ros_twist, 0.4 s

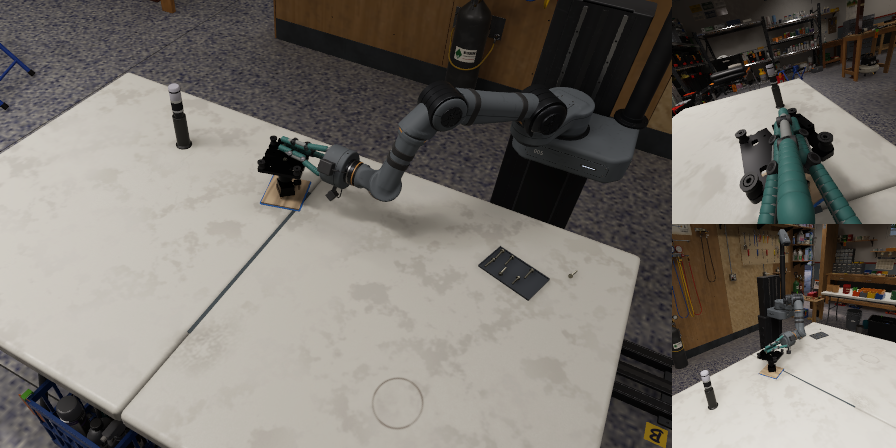R 472 -619 155, -10 -99 -3, -86 7 50, 11. Base. Camera 1524 28 1098, -64 -30 -71, -46 89 4

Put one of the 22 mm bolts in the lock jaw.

twist: {linear: {x: 0.000, y: 0.000, z: 0.005}, angular: {x: 0.01, y: 0.01, z: 0.00}}
gripper: {position: 0.024}
cmd_vel: {linear: {x: 0.000, y: 0.000}, angular: {z: 0.000}}
